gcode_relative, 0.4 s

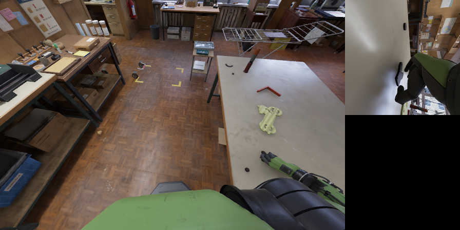R 274 -594 773, 71 -35 -61, 46 89 2, 29, tips 16 16 107, 16 78 107, 6 44 74, -10 41 66. Base. Head -5 54. Camera 123 -7 1467, 59 -5 -81, -9 -100 0

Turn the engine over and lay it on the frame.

G91 G1 X-1.0 Y0.5 Z-8.0 A-0.8 B-0.2 C-1.4 S29.9
